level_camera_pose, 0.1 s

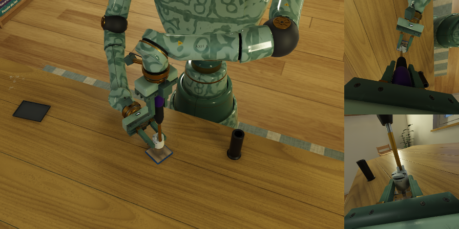R -61 925 673, 62 14 -77, -78 0 -63, 35. L -50 742 658, -1 100 0, 74 1 68, 35. Base. Camera 989, -1 76 65, 100 1 0
R485731418562514423422500437035 L487686414499600500574501568035 B500500500

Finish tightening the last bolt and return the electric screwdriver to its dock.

R485731418562514423422500438033 L487686415499600501574501568025
